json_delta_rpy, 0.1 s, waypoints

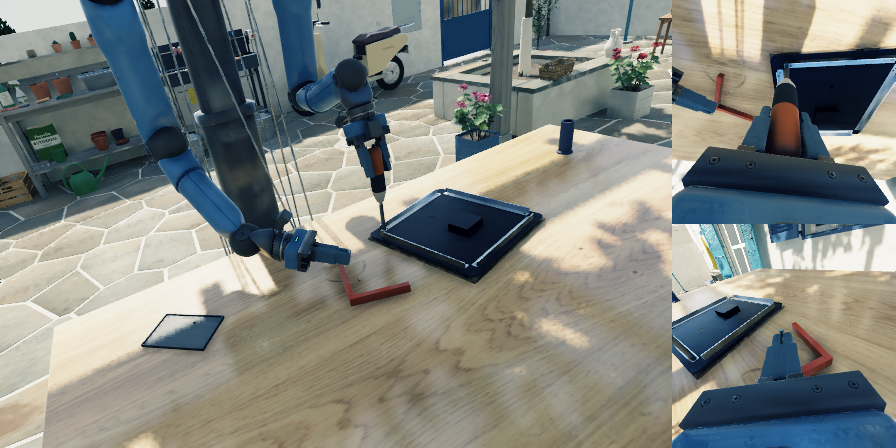R 493 33 837, 62 75 -23, 77 -64 1, 2. L 379 211 949, 30 1 -95, 1 100 2, 38. Base. Camera 1183 -272 1342, -80 35 -49, 47 87 -16

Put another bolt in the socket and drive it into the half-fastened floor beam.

{"right": {"position": {"x": -0.2, "y": -0.5, "z": -0.2}, "rotation": {"roll": -0.5, "pitch": -0.3, "yaw": 0.3}, "grip": 0.05}, "left": {"position": {"x": 0.6, "y": 1.3, "z": -4.3}, "rotation": {"roll": 0.3, "pitch": -0.3, "yaw": -0.3}, "grip": 0.31}, "base": {"forward": -0.2, "left": -0.2, "turn_left": 0.0}}
